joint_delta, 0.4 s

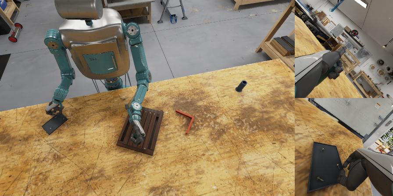R joints 5 10 -4 123 -33 -109 84, 390 -370 9, 16 -5 -99, 1 -100 5, 3, tips 18 34 106, 18 60 108, 6 44 74. L joints 46 9 -24 74 -40 -21 149, 755 148 241, 77 -63 6, -63 -77 -5, 0, tips 65 -95 80, 22 -33 67, 5 -29 63. Torso joints 254. Base. Camera 965 223 961, -54 6 -84, 14 99 -3

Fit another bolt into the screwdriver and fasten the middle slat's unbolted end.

R515495502483494496506499t500499500i500500500m500500500 L494491513492482512510500t500499500i500497495m500494494
